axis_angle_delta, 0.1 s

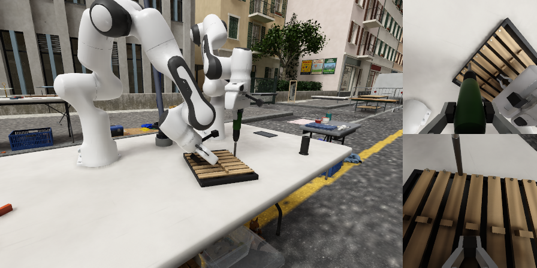R 417 6 40, 18 70 -69, 97 -25 1, 0. L 434 145 218, 0 0 -100, 31 -95 0, 38. Camera 1008 -524 355, -76 61 -25, 62 78 2

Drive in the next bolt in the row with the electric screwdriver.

right position: -0.1 0.0 -0.4; rotation: -0.64 0.75 0.18 0.3
left position: -0.1 0.1 -0.5; rotation: -0.30 -0.95 -0.10 0.3; gripper: 2.8
